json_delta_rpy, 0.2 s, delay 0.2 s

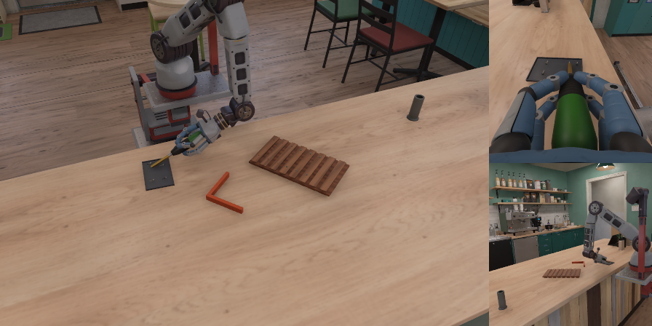R 674 -82 62, -3 -89 -45, -100 3 1, 7, tips 20 -10 145, 18 13 146, -18 13 145, -18 -11 145. Base. Camera 1757 -284 928, -70 28 -66, 38 93 0

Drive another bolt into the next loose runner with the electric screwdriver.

{"arm": {"position": {"x": 1.2, "y": -3.6, "z": -0.8}, "grip": 0.00}}
